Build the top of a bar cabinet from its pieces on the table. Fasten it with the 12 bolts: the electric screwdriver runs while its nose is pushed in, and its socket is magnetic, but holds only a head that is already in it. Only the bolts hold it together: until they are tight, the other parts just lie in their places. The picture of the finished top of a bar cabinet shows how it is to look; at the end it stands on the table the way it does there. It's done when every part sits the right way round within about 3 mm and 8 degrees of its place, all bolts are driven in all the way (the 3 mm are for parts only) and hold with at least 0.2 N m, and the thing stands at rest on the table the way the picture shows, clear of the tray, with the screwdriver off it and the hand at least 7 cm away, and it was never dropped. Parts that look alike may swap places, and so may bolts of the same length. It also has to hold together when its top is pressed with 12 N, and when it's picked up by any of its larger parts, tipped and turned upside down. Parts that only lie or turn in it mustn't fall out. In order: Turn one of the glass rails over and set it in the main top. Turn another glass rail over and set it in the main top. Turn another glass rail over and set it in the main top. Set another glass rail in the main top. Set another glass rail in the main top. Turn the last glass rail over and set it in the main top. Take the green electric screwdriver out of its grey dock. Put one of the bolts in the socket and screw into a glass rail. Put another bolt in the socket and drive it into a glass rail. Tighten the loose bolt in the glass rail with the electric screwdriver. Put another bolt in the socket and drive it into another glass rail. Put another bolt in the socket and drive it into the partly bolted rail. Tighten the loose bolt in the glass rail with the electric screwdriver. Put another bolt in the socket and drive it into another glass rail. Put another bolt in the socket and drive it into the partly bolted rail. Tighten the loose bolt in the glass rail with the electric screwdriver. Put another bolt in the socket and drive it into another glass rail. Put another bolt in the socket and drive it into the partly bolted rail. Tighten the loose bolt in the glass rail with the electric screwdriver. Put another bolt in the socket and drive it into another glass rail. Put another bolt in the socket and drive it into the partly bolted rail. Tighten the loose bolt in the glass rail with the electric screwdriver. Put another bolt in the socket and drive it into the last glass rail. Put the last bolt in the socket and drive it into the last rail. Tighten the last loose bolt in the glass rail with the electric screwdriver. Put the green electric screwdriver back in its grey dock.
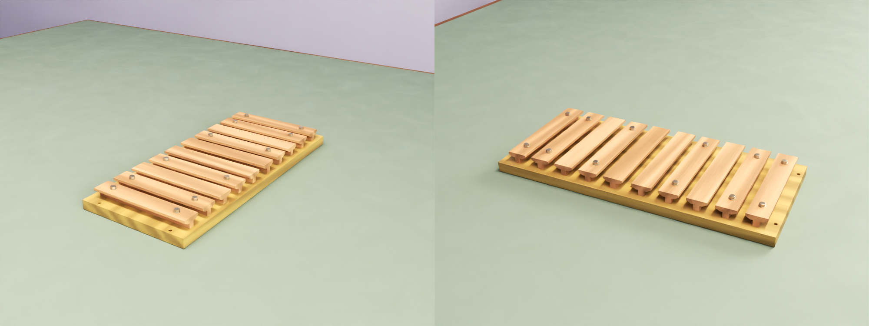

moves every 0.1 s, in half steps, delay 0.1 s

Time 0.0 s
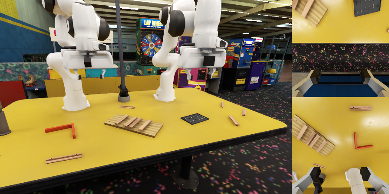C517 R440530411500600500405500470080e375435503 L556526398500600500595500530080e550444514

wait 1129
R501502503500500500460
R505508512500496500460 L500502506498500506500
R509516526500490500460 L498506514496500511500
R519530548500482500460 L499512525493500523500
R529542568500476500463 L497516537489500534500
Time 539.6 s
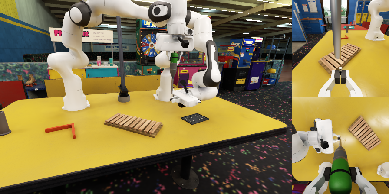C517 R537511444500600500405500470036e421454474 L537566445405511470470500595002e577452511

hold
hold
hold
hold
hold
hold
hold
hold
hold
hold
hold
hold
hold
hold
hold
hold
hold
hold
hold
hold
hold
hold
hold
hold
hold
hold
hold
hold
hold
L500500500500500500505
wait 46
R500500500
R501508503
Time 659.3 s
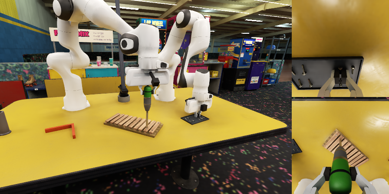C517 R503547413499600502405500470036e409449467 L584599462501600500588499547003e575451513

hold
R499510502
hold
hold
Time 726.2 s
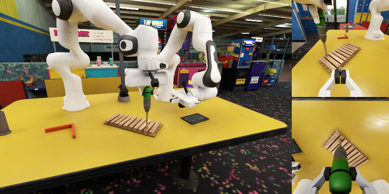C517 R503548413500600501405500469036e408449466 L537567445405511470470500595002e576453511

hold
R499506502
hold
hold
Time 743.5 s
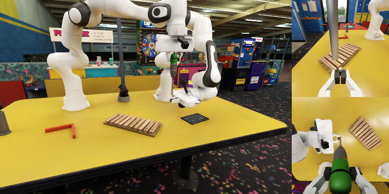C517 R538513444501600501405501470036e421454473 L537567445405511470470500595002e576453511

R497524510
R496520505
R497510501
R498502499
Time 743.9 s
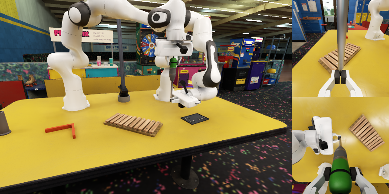C517 R537517446501600501405501469036e420453473 L537567445405511470470500595002e576453511

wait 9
L500498500
hold
R500500500
hold
hold
hold
R500502500
R500506500
R500510500
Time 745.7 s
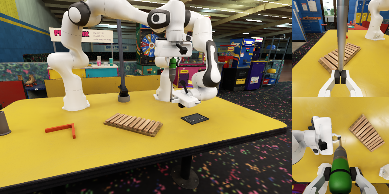C517 R537518446501600501405501470036e420453473 L537567445405511470470499595002e576452511

R502514501
R502512501
hold
R500508500
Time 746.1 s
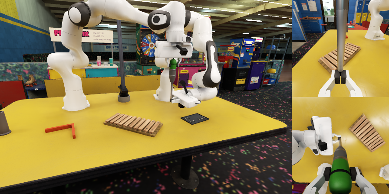C517 R537519446501600501405501469036e420454473 L537567445405512470470499595002e576453511

hold
R500506500
R498502499
R498500499 L500498500500500500505
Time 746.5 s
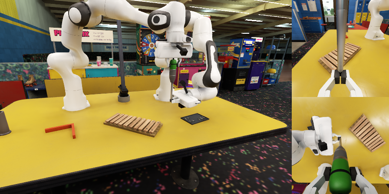C517 R537519446501600501405501469036e420454473 L537567445405512471470500596002e576453511

R500498500
R500500500 L500498500
R500500500
hold
hold
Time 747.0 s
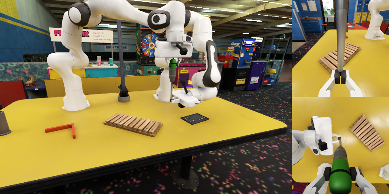C517 R537518446501600501405501470036e420454473 L537567445405512471470500596002e576452511

hold
hold
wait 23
L500500500500500500514
L500500500500500500510
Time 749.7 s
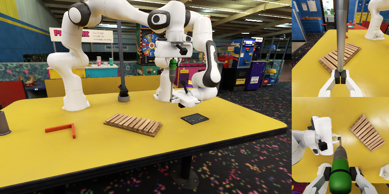C517 R537518446501600501405501470036e420454473 L537567445405512471470500596002e576453511

hold
hold
L502500501
R500494500 L513502504
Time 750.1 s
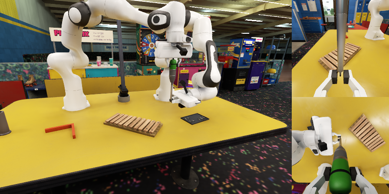C517 R537519446500600501405501470036e420454473 L537567445405512471470500596012e576452511

R500492500 L531504509501502498500
R500490500 L555504517502508492500
R501488498 L567502521503518484500
R499480497 L558508514505530470500
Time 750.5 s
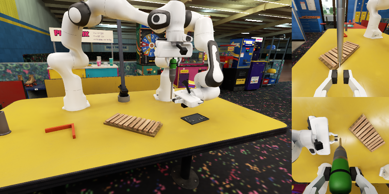C517 R537518446501600501405501470036e420453473 L545568448405516474474500597012e578452513

R491478495 L538516505506540460500
R469492484 L529518503503544457500
R448512471 L530518505499546456500
R435526461 L530518503497546455500
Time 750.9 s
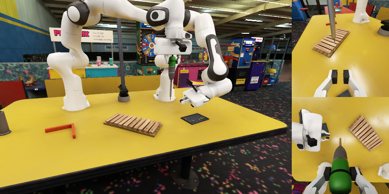C517 R533516443501600501405501469036e416450474 L554571450409542501502500600012e573451512

R433530460 L529518501493546454500
R432532462 L532518499489544455500
R430532462 L531518501486544456500
R425532458501500503500 L529516501482544457500
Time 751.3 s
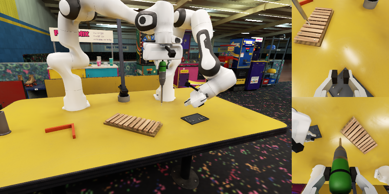C517 R519523435501600501405501469036e407445476 L561575450431568524533500594012e568449512

R424530455 L527514500479546460500
R428528457 L531514501476546461500
R430528462 L533516502474544463500
R430532462 L529516501469544465500
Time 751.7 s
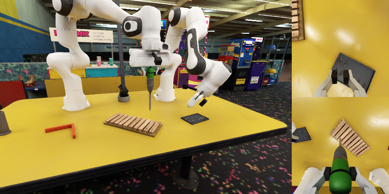C517 R505529427500600502405501469036e402442477 L567577450458586530559500581012e563446513

R432534462499502502500 L530516499466544468500
R446536471 L532514499465544470500
R465536483 L536516499465542472500
R483530493 L542528498467538479500
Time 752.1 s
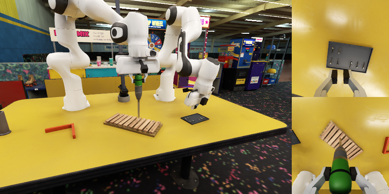C517 R491538420500600502405500470036e397440478 L575581450490598515583500555012e559443518

R495522496 L546538500473530485500
R500510500 L540536500484516491500
R500502500 L523528499493506496500
L513514498
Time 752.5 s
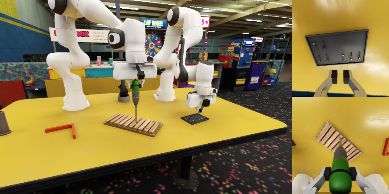C517 R489542419499600502405500470036e398441477 L582587450500600501592500540012e563445515

hold
hold
hold
hold
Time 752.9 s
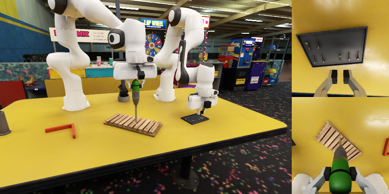C517 R489542419499600502405500470036e398441477 L584589450501600500592499539012e564447513

hold
hold
hold
hold
hold
R500498500
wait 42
R502500501
R505502504
R506506506
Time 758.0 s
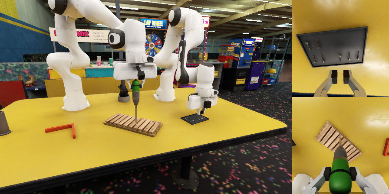C517 R490542419499600502405500470036e398441477 L584589450501600500592499539012e564447513

R503506503
R500506500
R500502500
hold
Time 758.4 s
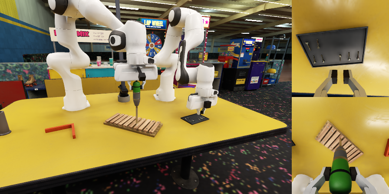C517 R490544419499600502405500470036e399441476 L584589450501600500592499539012e564447513

hold
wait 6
R499502502
R497506501
R497508501
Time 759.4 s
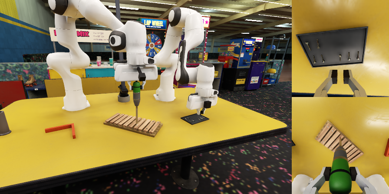C517 R490544420499600502405500470036e399441476 L584589450501600500592499539012e564447513

R497508501
R499506502
hold
R500500500
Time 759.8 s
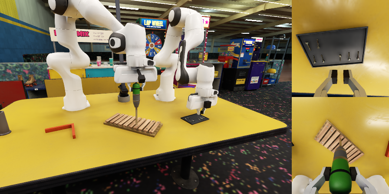C517 R490546420499600502405500470036e399442476 L584589450501600500592499539012e564447513

R501500498
hold
R500500500
hold
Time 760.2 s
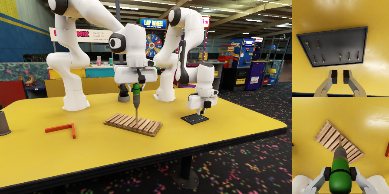C517 R490546420499600502405500470036e399442475 L584589450501600500592499539012e564447513

hold
hold
hold
hold
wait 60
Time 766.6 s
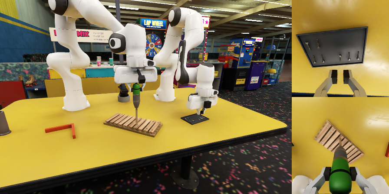C517 R490546420499600502405500470036e399442476 L584589450501600500592499539012e564447513

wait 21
R499500502
hold
R497498501
hold
R497500497
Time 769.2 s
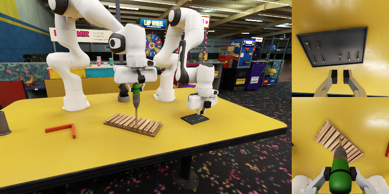C517 R489546420499600502405500470036e399442476 L584589450501600500592499539012e564447513

R499498496
R499498496
R503498499
hold
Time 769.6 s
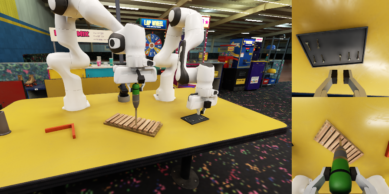C517 R489546420499600502405500470036e399442476 L584589450501600500592499539012e564447513

hold
R499498502
hold
hold
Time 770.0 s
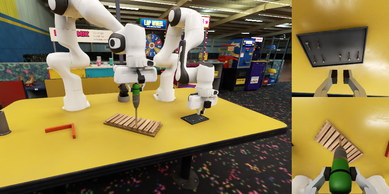C517 R489546420499600502405500470036e399442476 L584589450501600500592499539012e564447513

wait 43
R502498501
R504500501
R504500499
hold
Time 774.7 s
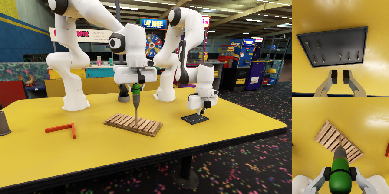C517 R490546420499600502405500470036e400442475 L584589450501600500592499539012e564447513

hold
hold
hold
hold
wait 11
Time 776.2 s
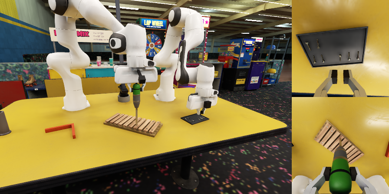C517 R490546420499600502405500470036e400442475 L584589450501600500592499539012e564447513

hold
hold
hold
hold
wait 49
